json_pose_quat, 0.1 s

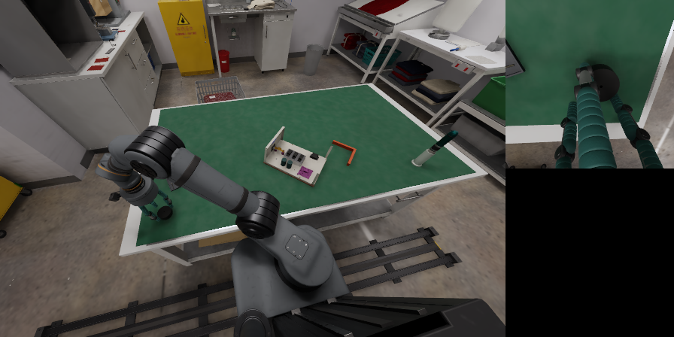R 382 472 36, 0 0 -100, -70 -71 0, 64. Base. Camera 12 153 720, 58 -13 -80, -22 -98 0
{"arm": {"position": [0.382, 0.472, 0.036], "rotation": [0.001, 0.924, -0.381, -0.002], "gripper": 0.064}, "base": [0.000, 0.000, 0.000]}

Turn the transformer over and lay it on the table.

{"arm": {"position": [0.389, 0.451, 0.050], "rotation": [0.001, 0.934, -0.357, -0.002], "gripper": 0.056}}
